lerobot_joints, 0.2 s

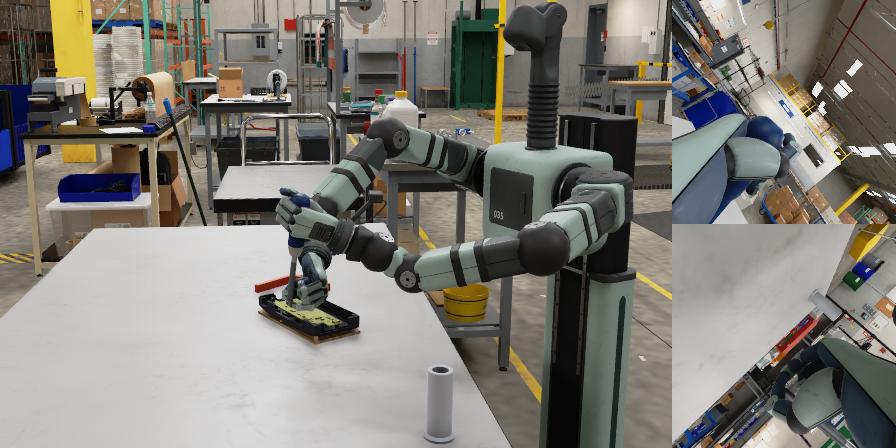R joints 115 -11 4 70 -41 12 -121, 677 61 127, 92 26 -30, -34 91 -26, 0, tips 15 32 91, 16 42 92, 6 38 53, -8 37 47. L joints 83 32 79 81 -43 21 -4, 691 63 330, 39 -82 43, -87 -47 -12, 0, tips 30 -53 87, 16 -30 65, 5 -27 63, -7 -23 60. Torso joints 625. Base. Camera 1215 1361 589, -43 -88 -22, -90 44 -1
{"right_j1.pos": 115.4, "right_j2.pos": -10.8, "right_j3.pos": 4.2, "right_j4.pos": 70.1, "right_j5.pos": -40.6, "right_j6.pos": 11.9, "right_j7.pos": -120.9, "right_grip.pos": 0, "right_thumb_x.pos": 14.8, "right_thumb_y.pos": 32.4, "right_thumb_z.pos": 90.7, "right_index_x.pos": 16.5, "right_index_y.pos": 42.0, "right_index_z.pos": 91.6, "right_middle_x.pos": 5.6, "right_middle_y.pos": 37.8, "right_middle_z.pos": 52.9, "right_ring_x.pos": -8.5, "right_ring_y.pos": 36.5, "right_ring_z.pos": 47.1, "left_j1.pos": 83.0, "left_j2.pos": 31.9, "left_j3.pos": 79.4, "left_j4.pos": 80.5, "left_j5.pos": -42.8, "left_j6.pos": 20.8, "left_j7.pos": -4.1, "left_grip.pos": 0, "left_thumb_x.pos": 30.4, "left_thumb_y.pos": -53.0, "left_thumb_z.pos": 86.6, "left_index_x.pos": 16.4, "left_index_y.pos": -29.6, "left_index_z.pos": 65.4, "left_middle_x.pos": 4.6, "left_middle_y.pos": -27.1, "left_middle_z.pos": 63.0, "left_ring_x.pos": -6.7, "left_ring_y.pos": -23.3, "left_ring_z.pos": 59.6, "t1.pos": 625.2, "forward.pos": 0.0, "left.pos": 0.0, "turn_left.pos": 0.0}

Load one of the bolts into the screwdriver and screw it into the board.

{"right_j1.pos": 115.4, "right_j2.pos": -10.8, "right_j3.pos": 4.2, "right_j4.pos": 70.1, "right_j5.pos": -40.6, "right_j6.pos": 11.8, "right_j7.pos": -120.9, "right_grip.pos": 1, "right_thumb_x.pos": 14.9, "right_thumb_y.pos": 43.4, "right_thumb_z.pos": 83.8, "right_index_x.pos": 18.2, "right_index_y.pos": 32.1, "right_index_z.pos": 84.3, "right_middle_x.pos": 5.6, "right_middle_y.pos": 38.0, "right_middle_z.pos": 53.6, "right_ring_x.pos": -8.5, "right_ring_y.pos": 36.5, "right_ring_z.pos": 47.0, "left_j1.pos": 83.1, "left_j2.pos": 32.0, "left_j3.pos": 79.5, "left_j4.pos": 80.8, "left_j5.pos": -42.6, "left_j6.pos": 21.0, "left_j7.pos": -3.9, "left_grip.pos": 0, "left_thumb_x.pos": 28.5, "left_thumb_y.pos": -63.1, "left_thumb_z.pos": 80.2, "left_index_x.pos": 16.8, "left_index_y.pos": -36.7, "left_index_z.pos": 42.6, "left_middle_x.pos": 5.3, "left_middle_y.pos": -35.6, "left_middle_z.pos": 41.0, "left_ring_x.pos": -7.3, "left_ring_y.pos": -36.2, "left_ring_z.pos": 38.6, "t1.pos": 625.3, "forward.pos": 0.1, "left.pos": 0.1, "turn_left.pos": 0.0}
